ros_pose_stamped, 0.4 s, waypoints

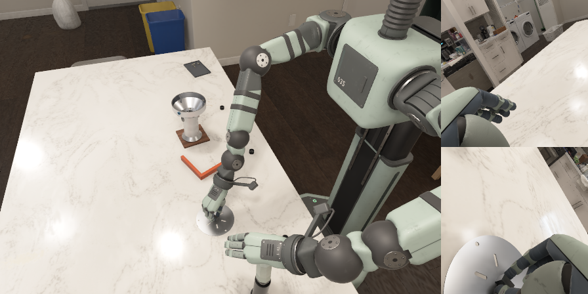R 552 70 773, 1 1 -100, 84 54 2, 2, tips 13 29 104, 13 51 105, 6 36 59, -8 34 52. L 539 314 1027, -1 -45 -89, -92 36 -17, 81, tips 13 9 104, 18 -86 105, 4 -88 105, -10 -88 102. Base. Camera 691 588 1613, -21 -68 -70, -95 30 -1
right_pose: {position: {x: 0.5522, y: 0.0701, z: 0.7733}, orientation: {x: 0.479, y: 0.878, z: 0.008, w: 0.003}}
right_gripper: {position: 0.0020}
right_thumb: {thumb_x: 0.0127, thumb_y: 0.0290, thumb_z: 0.1039}
right_index: {index_x: 0.0133, index_y: 0.0508, index_z: 0.1048}
right_middle: {middle_x: 0.0057, middle_y: 0.0364, middle_z: 0.0590}
right_ring: {ring_x: -0.0082, ring_y: 0.0339, ring_z: 0.0525}
left_pose: {position: {x: 0.5393, y: 0.3136, z: 1.0273}, orientation: {x: 0.534, y: -0.813, z: 0.193, w: 0.132}}
left_gripper: {position: 0.0806}
left_thumb: {thumb_x: 0.0128, thumb_y: 0.0091, thumb_z: 0.1037}
left_index: {index_x: 0.0175, index_y: -0.0860, index_z: 0.1053}
left_middle: {middle_x: 0.0035, middle_y: -0.0877, middle_z: 0.1054}
left_ring: {ring_x: -0.0103, ring_y: -0.0879, ring_z: 0.1025}
base: {forward: 0.0000, left: 0.0000, turn_left: 0.000}

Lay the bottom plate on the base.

right_pose: {position: {x: 0.5517, y: 0.0701, z: 0.7726}, orientation: {x: 0.478, y: 0.878, z: 0.011, w: 0.000}}
right_gripper: {position: 0.0071}
right_thumb: {thumb_x: 0.0126, thumb_y: 0.0253, thumb_z: 0.1054}
right_index: {index_x: 0.0124, index_y: 0.0529, index_z: 0.1054}
right_middle: {middle_x: 0.0056, middle_y: 0.0364, middle_z: 0.0619}
right_ring: {ring_x: -0.0082, ring_y: 0.0340, ring_z: 0.0560}
left_pose: {position: {x: 0.5396, y: 0.3137, z: 1.0272}, orientation: {x: 0.534, y: -0.813, z: 0.193, w: 0.132}}
left_thumb: {thumb_x: 0.0131, thumb_y: 0.0098, thumb_z: 0.1032}
left_index: {index_x: 0.0176, index_y: -0.0881, index_z: 0.1052}
left_middle: {middle_x: 0.0035, middle_y: -0.0875, middle_z: 0.1054}
left_ring: {ring_x: -0.0104, ring_y: -0.0879, ring_z: 0.1025}
base: {forward: -0.0002, left: 0.0000, turn_left: 0.000}
